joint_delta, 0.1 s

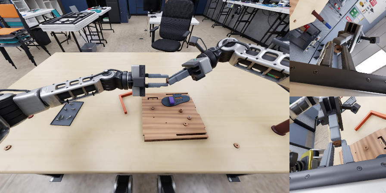R joints 79 53 -81 93 -35 69 -44, 425 -97 973, -24 87 -43, 87 0 -49, 19. L joints 64 36 -79 101 -20 27 -152, 426 -75 974, 0 -100 0, 50 0 86, 19. Torso joints 341. Base. Head 0 47. Camera 120 0 1213, 68 0 -73, 0 -100 0

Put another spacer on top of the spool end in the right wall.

R500500500500500501500492 L500500500500500500500517 B500500500
